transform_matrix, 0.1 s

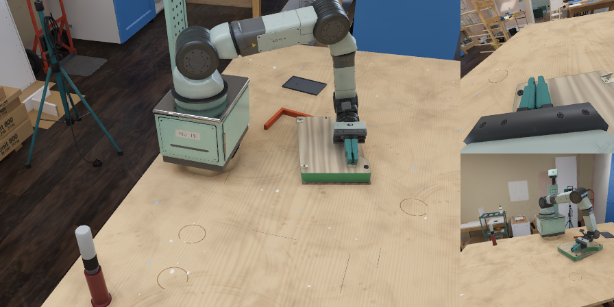R 441 29 827, 27 -91 -31, -96 -28 0, 6. Camera 557 -1236 1749, -30 76 -58, 94 34 -5
matrix: 0.088 -0.959 0.269 0.441 -0.301 -0.283 -0.911 0.029 0.950 -0.001 -0.313 0.827; gripper: 0.006

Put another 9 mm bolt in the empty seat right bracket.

matrix: 0.087 -0.959 0.269 0.441 -0.300 -0.283 -0.911 0.029 0.950 -0.001 -0.313 0.825; gripper: 0.000
